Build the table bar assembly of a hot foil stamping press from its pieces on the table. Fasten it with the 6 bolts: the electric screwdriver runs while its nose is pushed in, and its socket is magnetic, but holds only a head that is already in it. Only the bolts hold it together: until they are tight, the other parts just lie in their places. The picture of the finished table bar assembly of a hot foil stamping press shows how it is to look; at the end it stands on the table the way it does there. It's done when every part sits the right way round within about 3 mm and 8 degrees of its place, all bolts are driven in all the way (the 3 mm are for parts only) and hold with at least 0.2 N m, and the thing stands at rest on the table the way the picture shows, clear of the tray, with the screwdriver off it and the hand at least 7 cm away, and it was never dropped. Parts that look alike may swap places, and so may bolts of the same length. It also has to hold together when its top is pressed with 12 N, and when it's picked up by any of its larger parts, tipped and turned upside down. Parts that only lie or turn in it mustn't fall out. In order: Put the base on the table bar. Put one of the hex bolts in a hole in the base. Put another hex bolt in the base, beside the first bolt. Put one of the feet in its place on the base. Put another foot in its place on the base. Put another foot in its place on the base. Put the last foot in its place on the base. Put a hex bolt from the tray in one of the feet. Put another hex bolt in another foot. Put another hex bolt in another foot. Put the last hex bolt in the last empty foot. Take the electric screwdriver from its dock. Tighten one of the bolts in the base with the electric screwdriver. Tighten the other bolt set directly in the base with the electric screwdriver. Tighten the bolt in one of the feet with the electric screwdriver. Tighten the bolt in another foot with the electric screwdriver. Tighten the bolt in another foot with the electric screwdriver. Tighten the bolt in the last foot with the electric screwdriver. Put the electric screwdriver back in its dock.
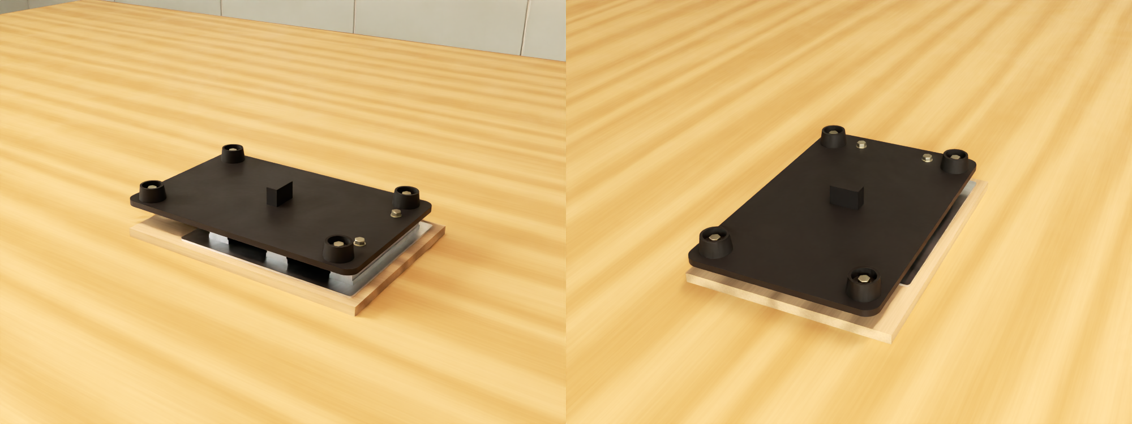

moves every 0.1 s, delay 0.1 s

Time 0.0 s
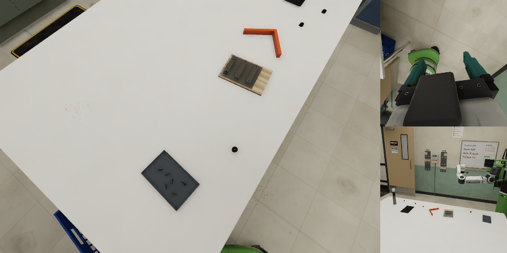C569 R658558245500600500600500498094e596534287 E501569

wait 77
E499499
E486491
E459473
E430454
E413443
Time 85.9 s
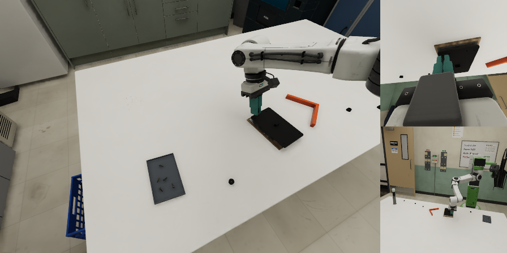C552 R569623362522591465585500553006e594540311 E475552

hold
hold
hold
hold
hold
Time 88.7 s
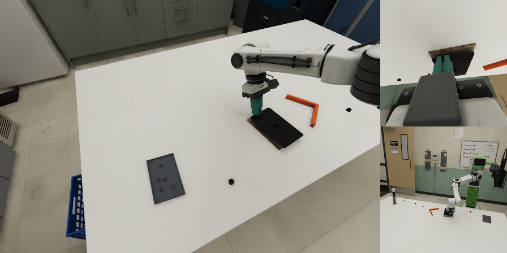C552 R570626364522591464585500552006e591543312 E475552

R501500500
hold
R500500501
hold
R499500500
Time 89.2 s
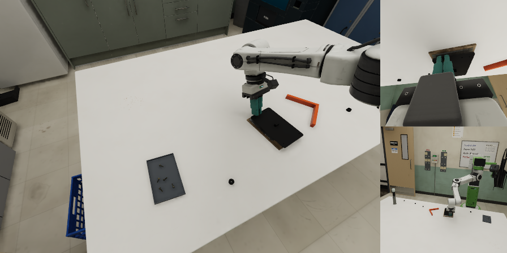C552 R570626364522591464585500552006e591543312 E475552

hold
R500499500
R501499500
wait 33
R500501500
R500501500500500499507
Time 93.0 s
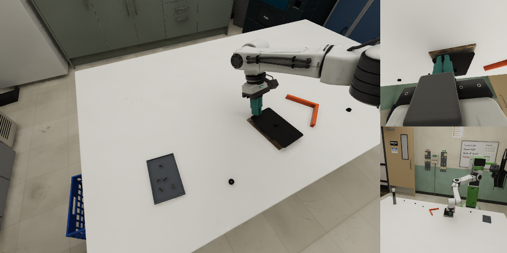C552 R570626364522591464585500552006e591543312 E475552

hold
hold
hold
hold
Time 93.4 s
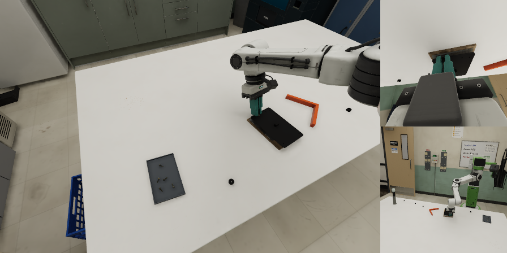C552 R570627364523591464585499552013e590543312 E475552

hold
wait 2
R500497500
R501489500
R501480500e506485500
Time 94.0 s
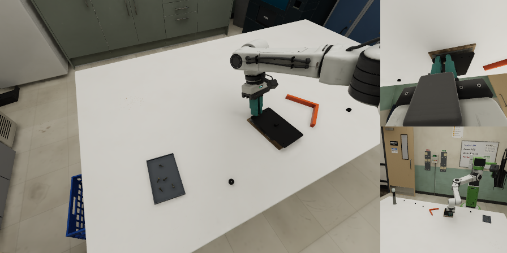C552 R570626364523591464585499552013e591543312 E475552

R501474499
R500473499
R500483500
hold
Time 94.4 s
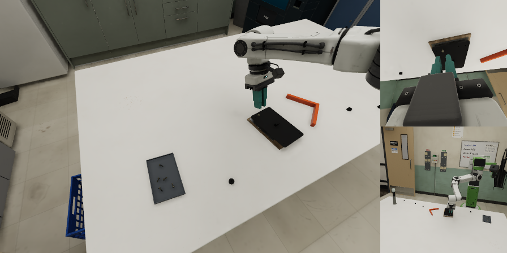C552 R571615364523591465585499552013e594536312 E475552

hold
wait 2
B500498500
B500488500
R501499500 B499475500
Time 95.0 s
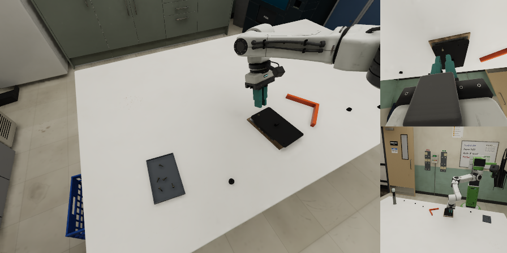C552 R571615364523591464585499552013e594536312 E475552

B499468500
B499470500
B499478500
hold
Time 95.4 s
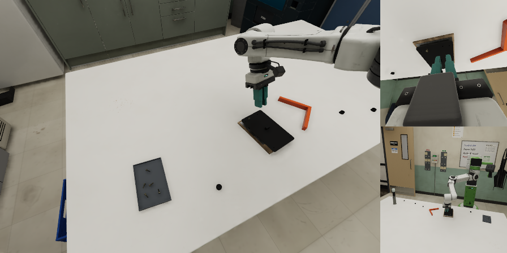C552 R571615364523591464585499552013e594535311 E475552

hold
hold
hold
hold
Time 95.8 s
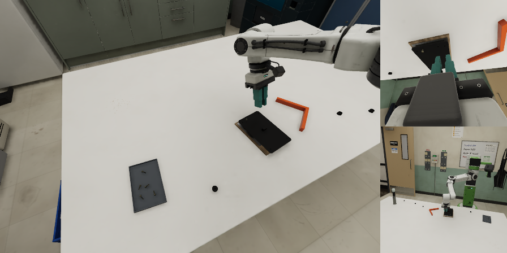C552 R571615364523591464585499552013e594536312 E475552

hold
hold
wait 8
R498495500
R494486501501500500500
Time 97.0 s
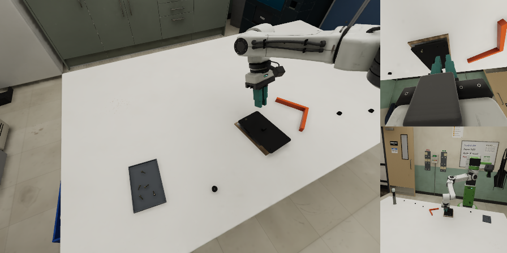C552 R571615364523591464585499552013e594536312 E475552

R483482499502500501500
R466486494504501503500
R453491488506501504500e501491500
R450494483508501505500
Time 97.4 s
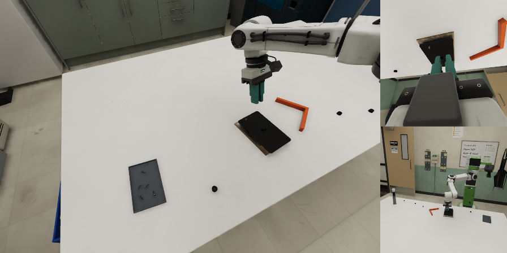C552 R563609363521592467586499551013e594532312 E475552

R452497478508501505500
R452500476509501506500e506496498
R452502475510501507500
R454503475511502507500
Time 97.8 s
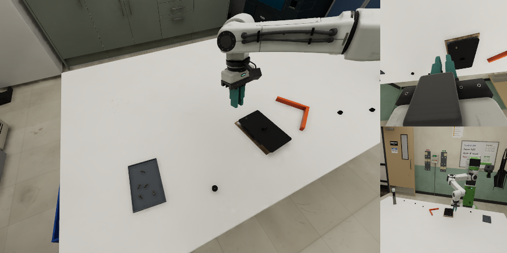C552 R542607355514597479586499550013e596529311 E475552

R455504473511502507500e502503499
R456503471511501507500
R457503469511501507500
R458504468512502507500
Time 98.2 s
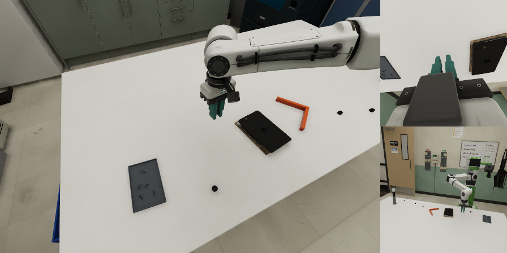C552 R523608344504600495587499548013e596530311 E475552

R459505467512502507500e492511502
R462505466512501507500
R463505465512501507500
R464506464512501507500e481521505
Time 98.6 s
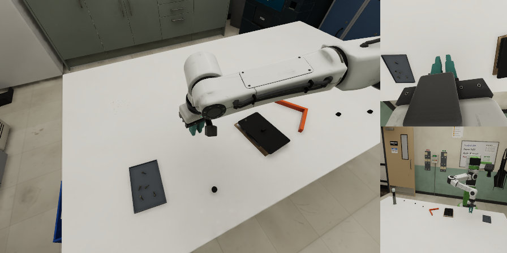C552 R505613330494599513589499546013e592537312 E475552

R465504464512501507500
R466505462511502506500
R467506461510502505500e462524505
R469507459510501505500
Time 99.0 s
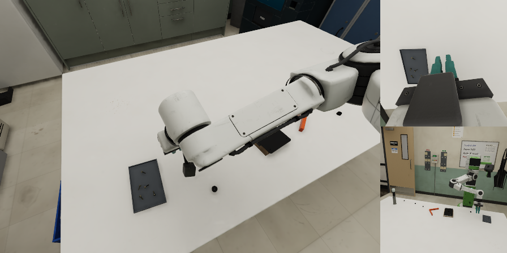C552 R490613314485594530590500544013e582546314 E475552

R473507458509501505500
R478508459507501504500e458523498
R484509462506500503500
R491509468504500502500
